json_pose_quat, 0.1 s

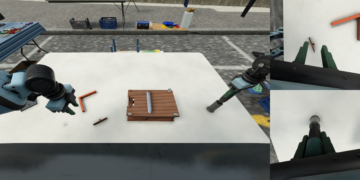R 466 -525 175, 0 -1 -100, -26 97 -1, 32. L 376 300 184, 0 0 -100, 100 0 0, 33. Base. Camera 154 -1 613, 62 0 -78, 0 -100 0
{"right": {"position": [0.466, -0.525, 0.175], "rotation": [0.000, 0.131, -0.991, 0.003], "gripper": 0.032}, "left": {"position": [0.376, 0.300, 0.184], "rotation": [0.001, 0.709, 0.706, 0.001], "gripper": 0.033}, "base": [0.000, 0.000, 0.000]}

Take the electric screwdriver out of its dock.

{"right": {"position": [0.465, -0.525, 0.217], "gripper": 0.000}, "left": {"position": [0.375, 0.301, 0.183], "rotation": [0.001, 0.706, 0.709, 0.000]}}
